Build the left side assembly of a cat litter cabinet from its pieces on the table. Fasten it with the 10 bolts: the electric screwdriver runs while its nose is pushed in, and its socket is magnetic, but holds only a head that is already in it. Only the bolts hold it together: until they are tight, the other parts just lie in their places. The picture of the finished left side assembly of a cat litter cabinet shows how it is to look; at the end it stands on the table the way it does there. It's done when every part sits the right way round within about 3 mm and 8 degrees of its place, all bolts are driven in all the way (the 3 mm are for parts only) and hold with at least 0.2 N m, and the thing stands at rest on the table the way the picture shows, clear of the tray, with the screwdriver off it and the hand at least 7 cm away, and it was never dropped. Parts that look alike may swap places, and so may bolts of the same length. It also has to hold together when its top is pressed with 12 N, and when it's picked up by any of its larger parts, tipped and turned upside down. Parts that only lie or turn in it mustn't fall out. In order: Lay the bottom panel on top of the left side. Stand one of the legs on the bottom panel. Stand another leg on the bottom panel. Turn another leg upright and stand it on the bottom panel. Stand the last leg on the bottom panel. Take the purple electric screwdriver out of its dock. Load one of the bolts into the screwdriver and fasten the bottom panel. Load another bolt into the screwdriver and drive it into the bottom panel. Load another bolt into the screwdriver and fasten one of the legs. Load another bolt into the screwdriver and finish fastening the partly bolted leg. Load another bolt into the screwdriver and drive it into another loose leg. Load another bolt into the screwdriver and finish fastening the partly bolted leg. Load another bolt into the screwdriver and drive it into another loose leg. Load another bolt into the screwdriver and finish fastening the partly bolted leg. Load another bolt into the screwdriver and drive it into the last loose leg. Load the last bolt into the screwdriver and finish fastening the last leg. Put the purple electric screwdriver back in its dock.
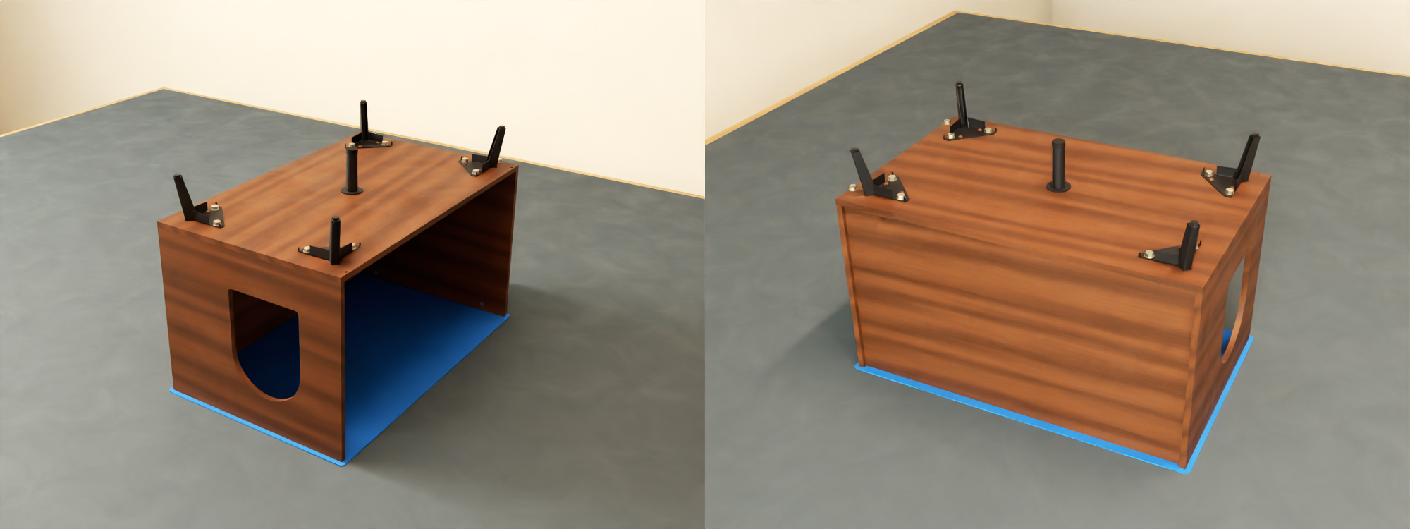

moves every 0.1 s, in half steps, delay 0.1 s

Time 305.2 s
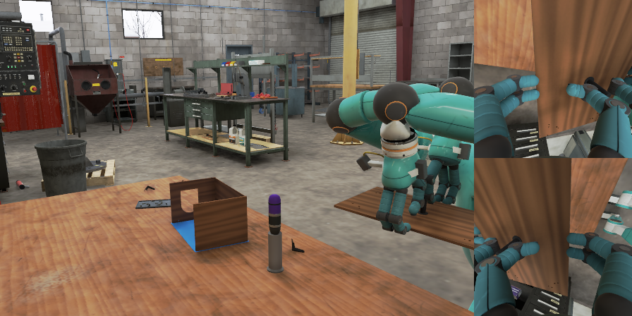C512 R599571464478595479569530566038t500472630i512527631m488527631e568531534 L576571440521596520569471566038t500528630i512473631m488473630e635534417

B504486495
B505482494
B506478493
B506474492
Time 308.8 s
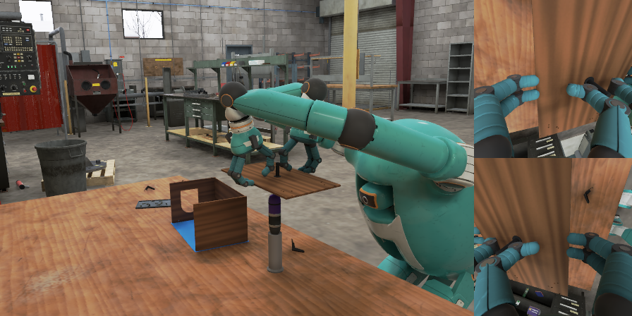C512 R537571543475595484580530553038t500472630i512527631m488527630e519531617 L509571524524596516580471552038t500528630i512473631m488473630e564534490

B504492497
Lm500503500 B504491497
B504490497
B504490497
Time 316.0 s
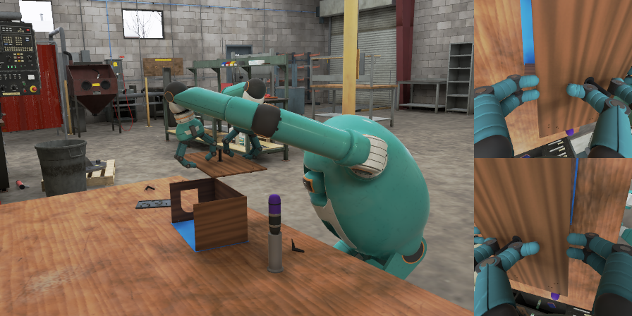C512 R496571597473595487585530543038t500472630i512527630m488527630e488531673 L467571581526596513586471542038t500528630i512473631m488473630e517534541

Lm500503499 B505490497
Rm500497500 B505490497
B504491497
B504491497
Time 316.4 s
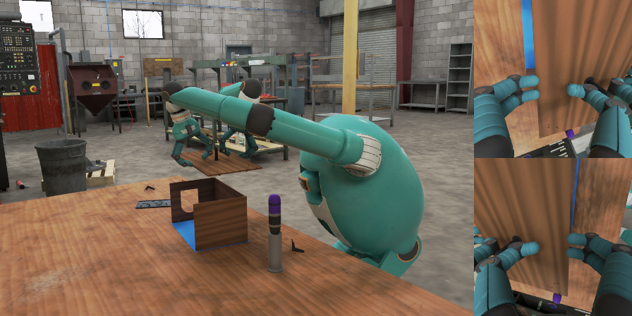C512 R493571601473595487586530542038t500472630i512527631m488527631e485531677 L464571586526596513586471542038t500528630i512473631m488473630e513534545

B504491497
B504491497
B503491497
Rm500497499 B503492497
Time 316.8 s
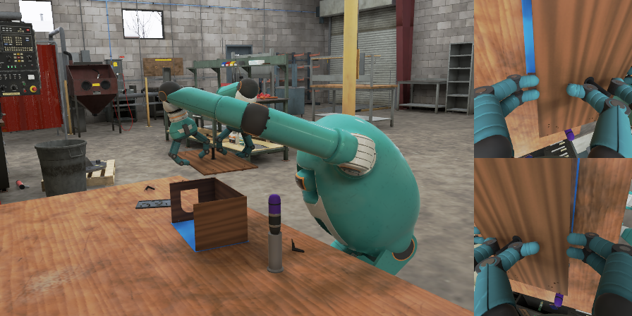C512 R490571605473595487586530541038t500472630i512527631m488527631e483531682 L461571591526596512587471541038t500528630i512473631m488473630e510534550

B503493497
B503494498
B503494498
B502495498
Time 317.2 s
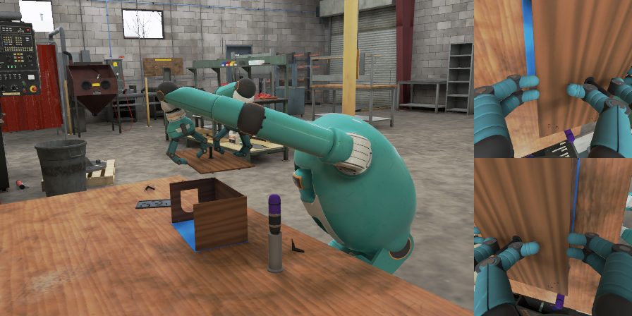C512 R488571609473595487586530541038t500472630i512527631m488527631e482531685 L459571594526596512587471540038t500528630i512473631m488473630e508534553

B502496499
B501497499
B501498499
Ri500497499
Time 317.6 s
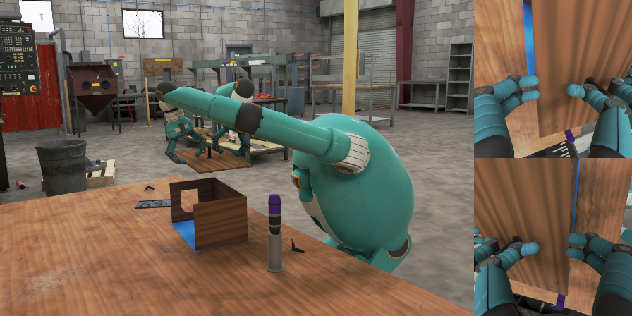C512 R487571611473595487587530540038t500472630i512527631m488527631e481531687 L458571596526596512587471540038t500528630i512473631m488473630e506534555

B501498500
B503494498
B505488496
B506485495
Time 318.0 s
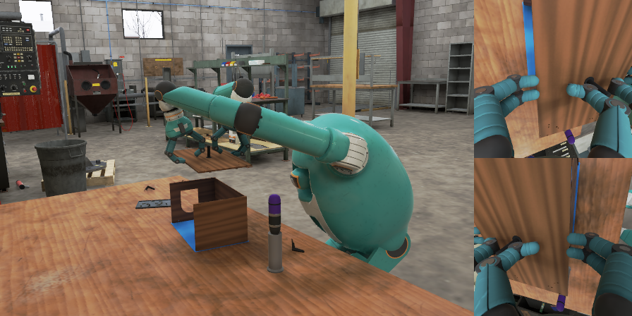C512 R486571612473595488587530540038t500472630i512527631m488527631e480531689 L457571598526596512587471540038t500528630i512473631m488473630e505534556

Lm500503500 B505488496
hold
hold
Lm500503499
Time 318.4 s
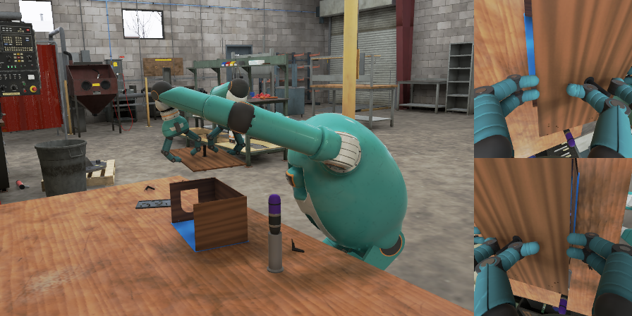C512 R483571618473595488587530539038t500472630i512527631m488527631e478531694 L453571604527596512587471539038t500528630i512473631m488473631e501534562

hold
Li500504499
hold
hold
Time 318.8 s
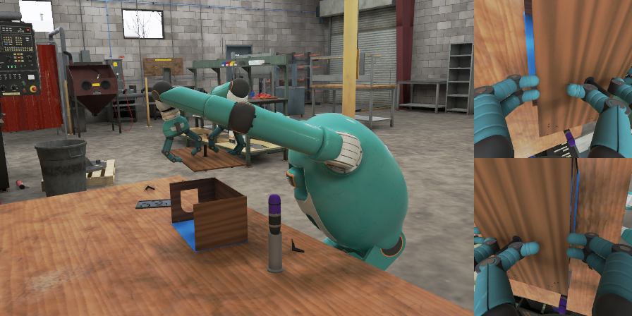C512 R483571617473595488587530539038t500472630i512527631m488527631e478531694 L453571603527596512587471539038t500528630i512473631m488473631e501534561

hold
hold
Rm500497498
hold
hold
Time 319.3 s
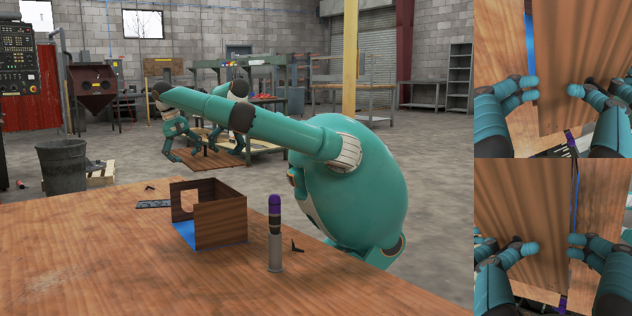C512 R483571617473595488587530539038t500472630i512527631m488527630e478531694 L454571603527596512587471539038t500528630i512473631m488473631e501534561

Rm500497499
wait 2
Rm500497500
hold
Lm500502498
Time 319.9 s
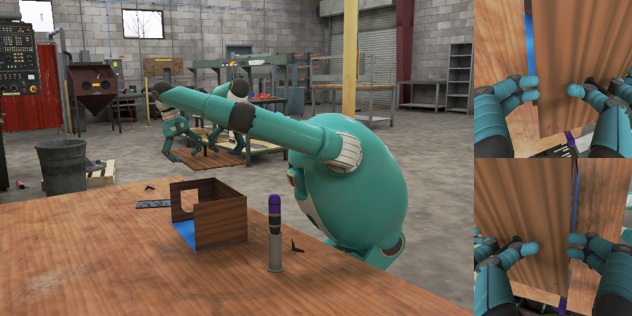C512 R484571617473595488587530539038t500472630i512527630m488527630e478531694 L454571603527596512587471539038t500528630i512473631m488473631e501534561

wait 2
Lm500502499
hold
Lm500502500
Ri500498500
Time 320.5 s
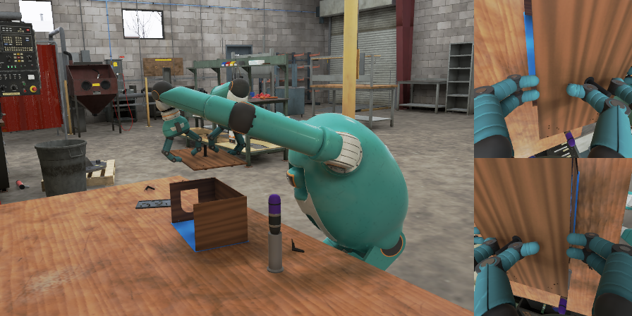C512 R484571617473595488587530539038t500472630i512527631m488527630e478531694 L454571603527596512587471539038t500528630i512473631m488473630e501534561

hold
hold
Ri500497499
hold
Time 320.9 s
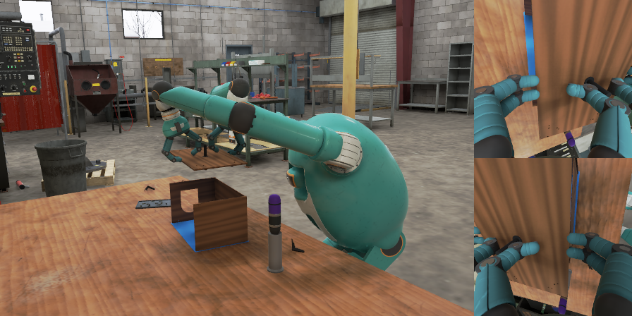C512 R483571617473595488587530539038t500472630i512527631m488527631e478531694 L454571603527596512587471539038t500528630i512473631m488473630e501534561

hold
hold
Lm500502500
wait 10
Ri500497499
Ri500497498
hold
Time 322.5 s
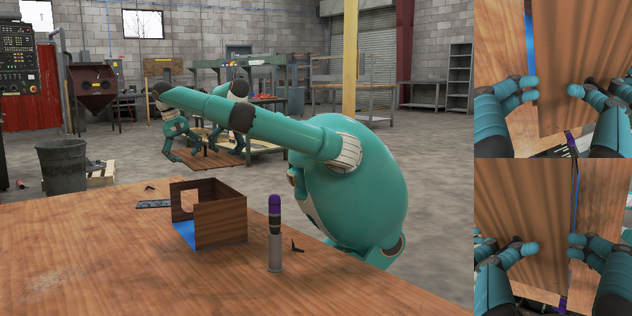C512 R483571617473595488587530539038t500472630i512527631m488527631e478531694 L454571603527596512587471539038t500528630i512473631m488473631e501534561

Lm500503500
Ri500497499
hold
hold
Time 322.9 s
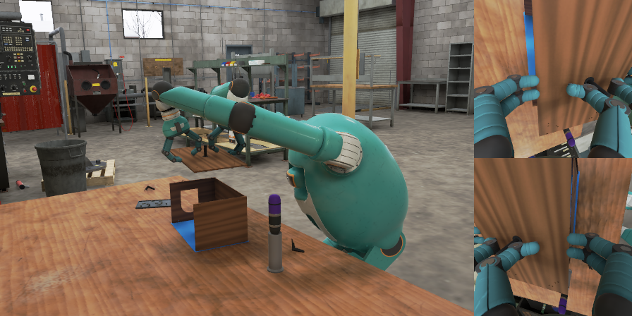C512 R484571617473595488587530539038t500472630i512527630m488527631e478531694 L454571603527596512587471539038t500528630i512473631m488473631e501534561

Lm500503499
Ri500497500
hold
Lm500503498
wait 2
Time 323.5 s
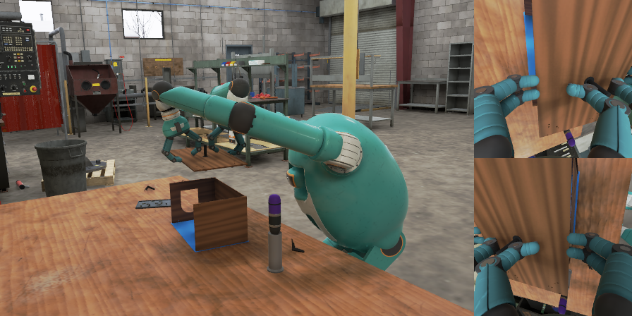C512 R484571617473595488587530539038t500472630i512527631m488527631e478531694 L454571603527596512587471539038t500528630i512473631m488473631e501534561

Lm500502499
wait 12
Lm500502500
Ri500496499
hold
hold
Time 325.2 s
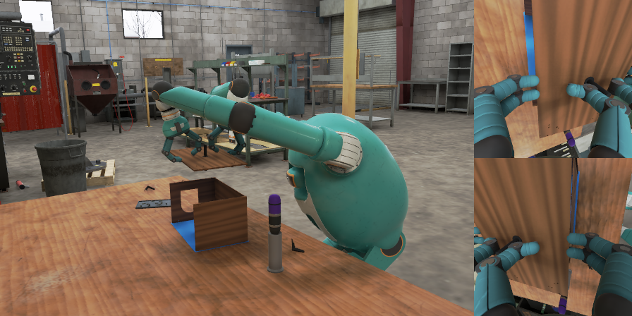C512 R483571617473595488587530539038t500472630i512527631m488527631e478531694 L454571603527596512587471539038t500528630i512473631m488473631e501534561

Li500503499
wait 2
Lm500502499
hold
R496506498 L503506501
R495522496497500499500 L500524500499502498500
R492540495496502498500i500497499 L499542498496502498500
R491556494496502498500 L497558499495502496500
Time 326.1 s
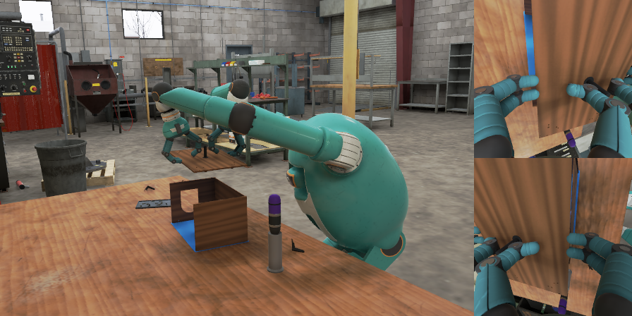C512 R484573616473595487587530539038t500472630i512527631m488527631e477532694 L453573603527596511588471539038t500528630i512473631m488473631e501535561

R491562494494502499500 L497562499496502498500m500503499
R494556494 L500558500497502499500
R493546497 L502546499i500504499
R496542498 L504544499499500498500
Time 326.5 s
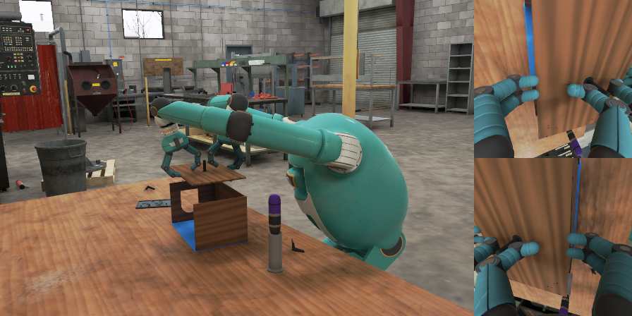C512 R483585615474595485588530537038t500472630i512527631m488527631e475539695 L452585602528596508588471539038t500528630i512472631m488472631e499541559

R496540498 L503542501
R496538501 L503542501
R496530501 L504534502
R497516499 Li500505499m500504499
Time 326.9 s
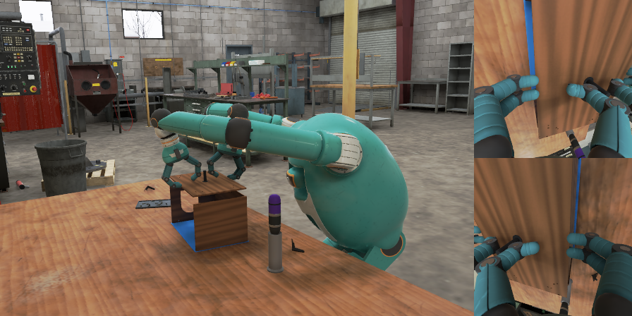C512 R483594615474595485588530537038t500472630i512527631m488527631e473544695 L452594602529595508587470539038t500528630i512472631m488472631e499545558

hold
L503500501
hold
hold
hold
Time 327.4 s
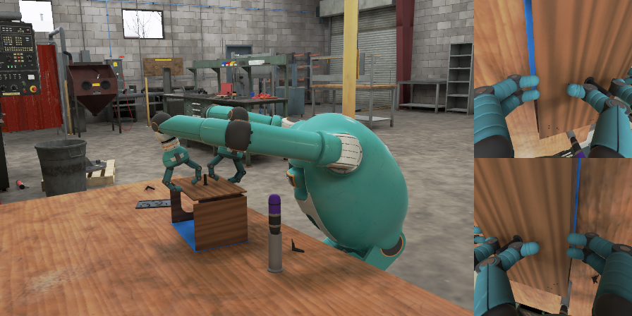C512 R483596615474595485588530537038t500472630i512527631m488527631e473545695 L453597602529595508587470539038t500528630i512473631m488473631e499546557

hold
hold
hold
hold
hold
Lm500503499
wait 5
Li500504500
hold
hold
Li500504499
hold
hold
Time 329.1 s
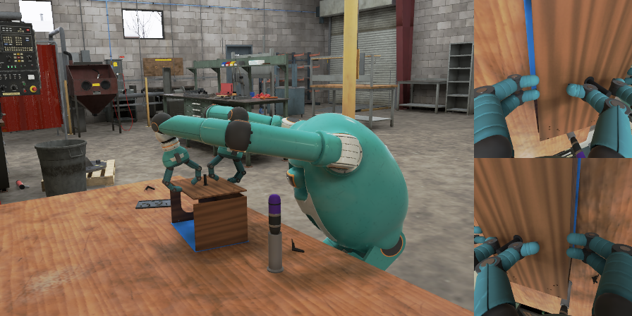C512 R483596615474595485588530537038t500472630i512527631m488527631e473545695 L453597602529595508587470539038t500528630i512473631m488473631e499546557

Li500504498m500502499
hold
hold
hold
Li500503499
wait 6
Rm500498499
hold
hold
hold
Rm500497499 Lm500503499
hold
Ri500496499
Li500504499
hold
hold
hold
hold
hold
Rm500497500
hold
hold
hold
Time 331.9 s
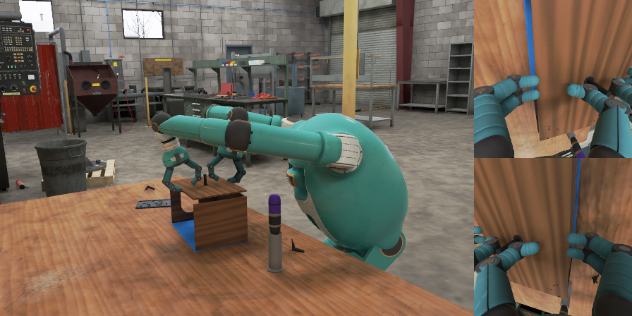C512 R483596615474595485588530537038t500472630i512527631m488527631e473545695 L453597602529595508587470539038t500528630i512473630m488473630e499546557

hold
Rm500497499
Lm500503500
hold
hold
Lm500503499
hold
hold
hold
Ri500497499
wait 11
Lm500503498
hold
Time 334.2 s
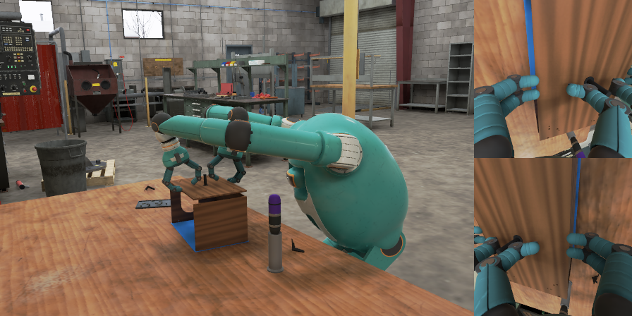C512 R483596615474595485588530537038t500472630i512527631m488527631e473545695 L453597602529595508587470539038t500528630i512473631m488473631e499546557

hold
hold
hold
Lm500503499
Ri500498499
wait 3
Lm500503500
hold
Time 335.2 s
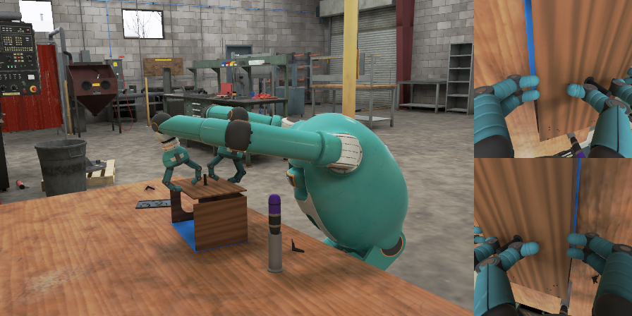C512 R483596615474595485588530537038t500472630i512527631m488527631e473545695 L453597602529595508587470539038t500528630i512473630m488473630e499546557

hold
Ri500497499 Li500504500
hold
hold
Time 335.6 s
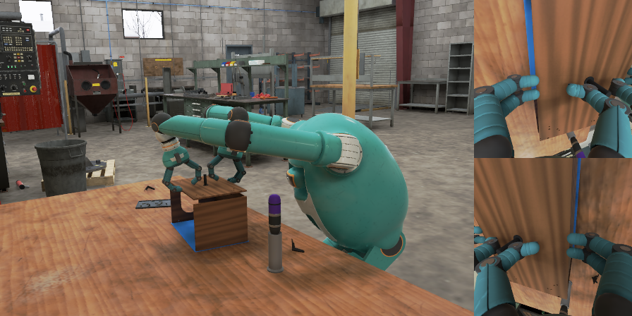C512 R483596615474595485588530537038t500472630i512527630m488527631e473545695 L453597602529595508587470539038t500528630i512473631m488473631e499546557

Rm500497499
hold
hold
Li500503499
hold
Lm500502498
Li500503498
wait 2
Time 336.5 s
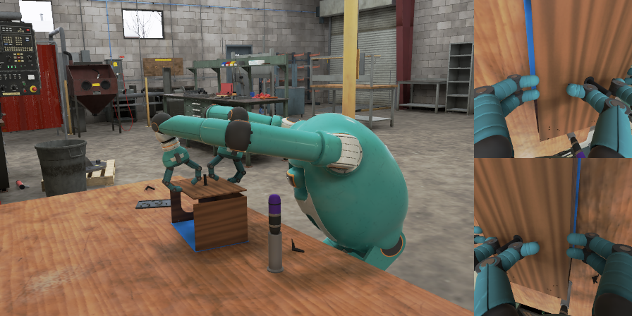C512 R483596615474595485588530537038t500472630i512527630m488527630e473545695 L453597602529595508587470539038t500528630i512473631m488473630e499546557

hold
hold
hold
hold
Ri500496499 Li500504500m500503500
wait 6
Ri500497500
hold
Rm500497500 Li500504499
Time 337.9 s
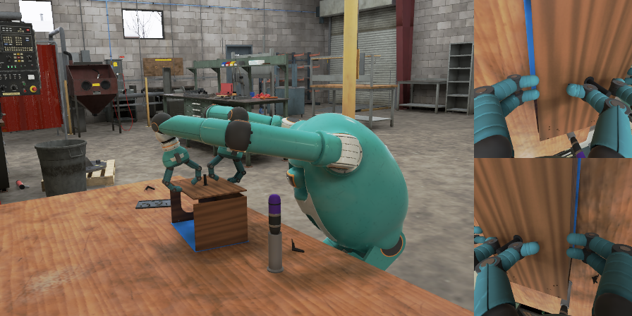C512 R483596615474595485588530537038t500472630i512527630m488527630e473545695 L453597602529595508587470539038t500528630i512473631m488473631e499546557

Lm500503499
hold
hold
Ri500496499m500497499
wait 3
Ri500496498
hold
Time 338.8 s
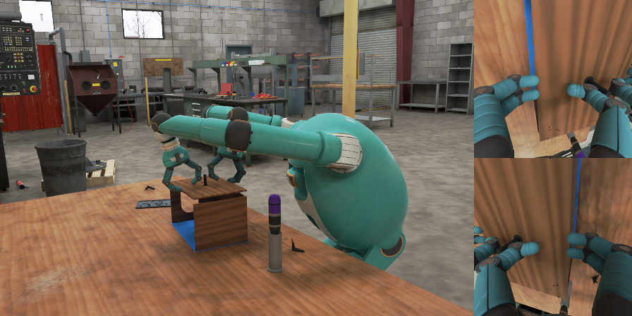C512 R483596615474595485588530537038t500472630i512527631m488527631e473545695 L453597602529595508587470539038t500528630i512473631m488473631e499546557

hold
Rm500497499
Li500504498
hold
Ri500497499
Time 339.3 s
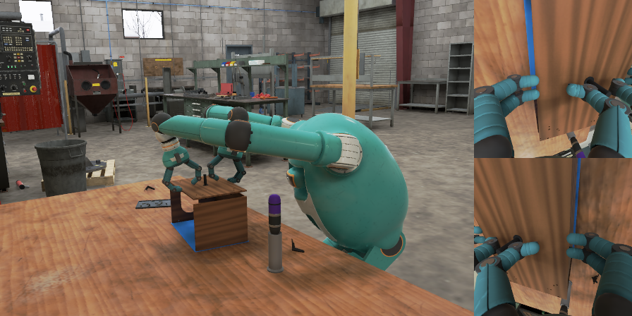C512 R483596615474595485588530537038t500472630i512527630m488527631e473545695 L453597602529595508587471539038t500528630i512473630m488473631e499546557

hold
Lm500503499
hold
hold
hold
Li500504499
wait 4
Rm500498499
Ri500498499
Li500503500
hold
hold
hold
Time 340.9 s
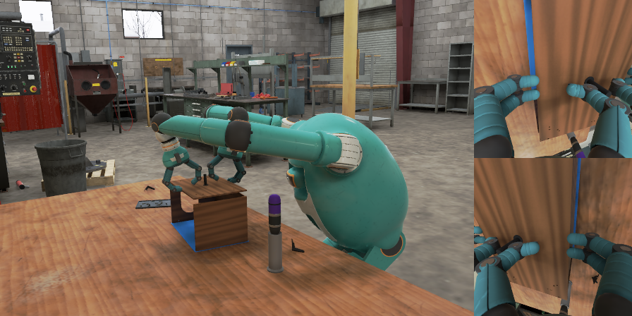C512 R483596615474595485588530537038t500472630i512527630m488527630e473545695 L453597602529595508587470539038t500528630i512473631m488473630e499546557

hold
Ri500497500
hold
Rm500497500
hold
Ri500496499
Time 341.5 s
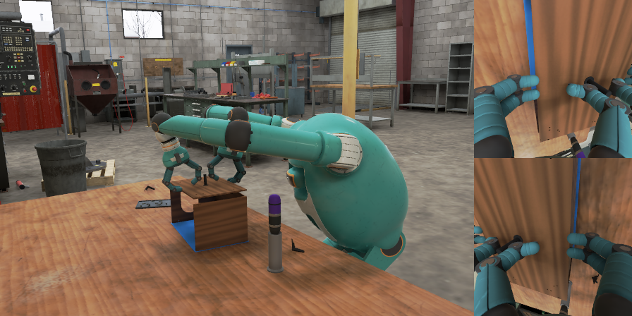C512 R483596615474595485588530537039t500472630i512528631m488528630e473545695 L453597602529595508587470539038t500528630i512473631m488473631e499546557

Rm500496499
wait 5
Li500503499
hold
hold
Ri500496498
hold
hold
hold
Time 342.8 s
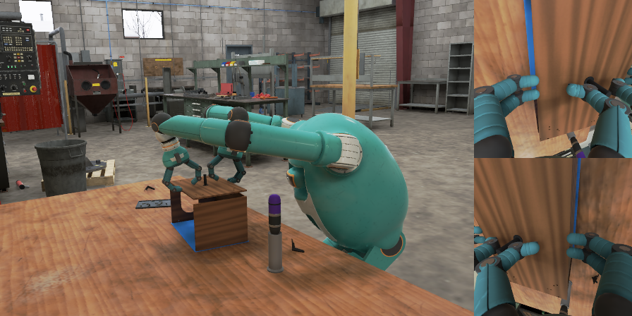C512 R483596615474595485588530537038t500472630i512527630m488527630e473545695 L453597602529595508587471539038t500528630i512473631m488473631e499546557

hold
hold
hold
hold
Ri500497499
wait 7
Rm500497499
hold
hold
hold
Lm500502499
hold
Ri500497500
hold
Rm500498500 Li500504499m500503499
hold
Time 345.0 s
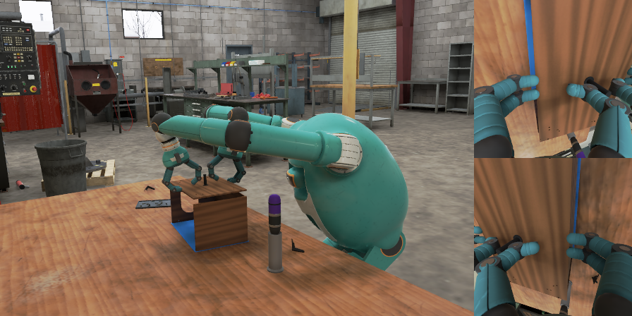C512 R483596615474595485588530537038t500472630i512527631m488527630e473545695 L453597602529595508587470539038t500528630i512473631m488473630e499546557

hold
Ri500497499
Rm500497499
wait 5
Ri500497498
hold
hold
Rm500497499
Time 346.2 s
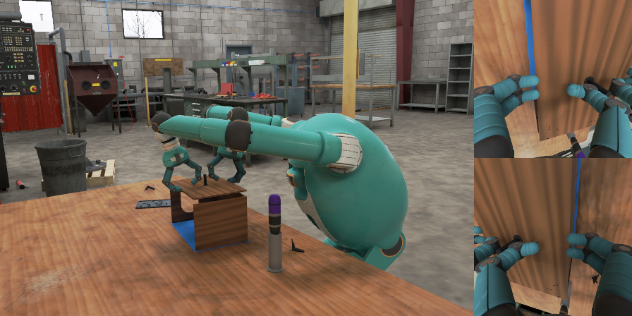C512 R483596615474595485588530537038t500472630i512527630m488527631e473545695 L453597602529595508587470539038t500528630i512473631m488473631e499546557

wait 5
Lm500504499
Ri500497499m500498499
hold
Li500504499
Ri500497500
Lm500503499
Rm500497500
hold
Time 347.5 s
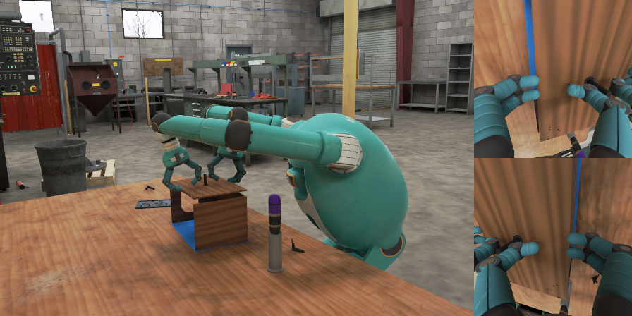C512 R483596615474595485588530537038t500472630i512527631m488527630e473545695 L453597602529595508587470539038t500528630i512473631m488473630e499546557

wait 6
Ri500496499
hold
Rm500496499
hold
hold
Ri500496498
Li500503499m500502499
hold
hold
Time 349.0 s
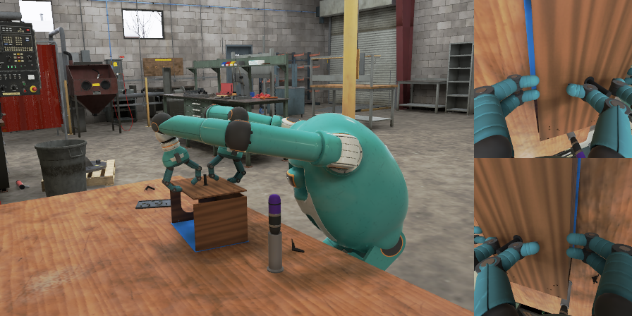C512 R483596615474595485588530537038t500472630i512527630m488527631e473545695 L453597602529595508587470539038t500528630i512473630m488473631e499546557

Ri500497499m500497499
Lm500503500
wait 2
R496504498501500502500 L503504501502502503500m500503499
R496508498504502507500 L503508501506502506500
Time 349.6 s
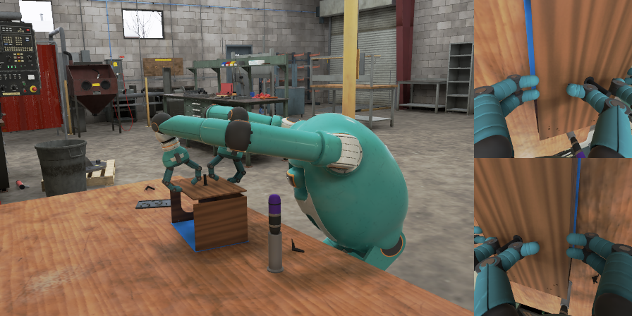C512 R483596615474595485588530537038t500472630i512527630m488527630e473545695 L453597602529596508587471539038t500528630i512473631m488473631e499546557

R495510496504502507500 L502508499i500504499
R495508496 L502508499
R496506501 L501508502
R499504503i500498499 L501506502
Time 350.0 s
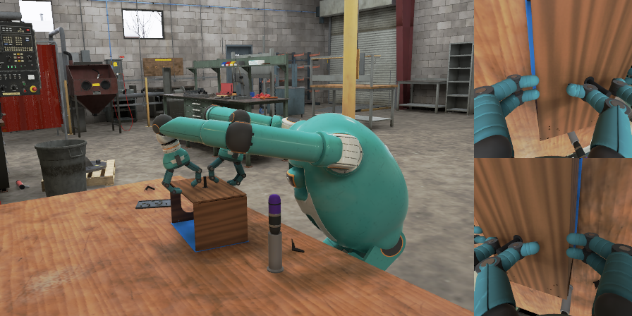C512 R482598615472595487587531537038t500472630i512527630m488527630e473546692 L452598601526596510588472538038t500528630i512473631m488473631e499547554

R501502502 L500504500501500502500
R501502502 L498504497
R502502503i500498500m500498500 L495504496
R505502504i500499500m500499500 L493502497i500501500
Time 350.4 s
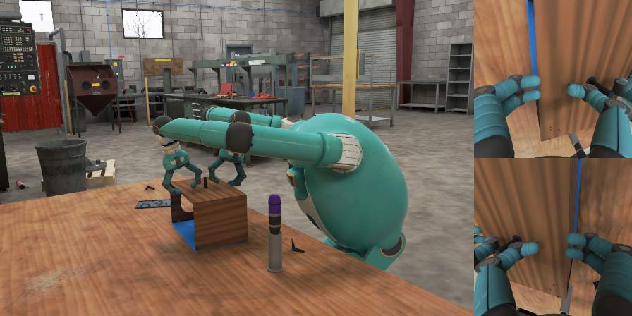C512 R483599615471595487587532537037t500472630i512526630m488526630e473546693 L452599601526596511588472538036t500528630i512475630m488475630e499547554

R507502503 L493500497m500498500
R509502503i500501501m500501500 L493500497i500498501m500498501
R509502503i500502501m500502501 L492500495i500497501
R510500505 L491500497
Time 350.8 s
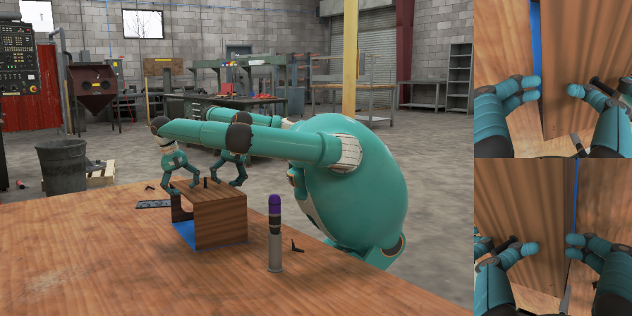C512 R485599616471595487587532537036t500472630i512525630m488525630e473546693 L450599601526596511588472537036t500528630i512475630m488474630e499548555

L492500498
Rm500501500
L499500498
hold
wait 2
